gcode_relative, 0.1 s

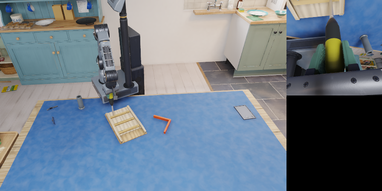R 152 345 218, 4 -31 -95, 99 11 1, 32. Base. Camera 454 1475 1085, -35 -71 -61, -89 46 -3

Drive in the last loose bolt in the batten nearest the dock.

G91 G1 X0.1 Y0.1 Z-1.2 A0.0 B0.0 C0.0 S0.0
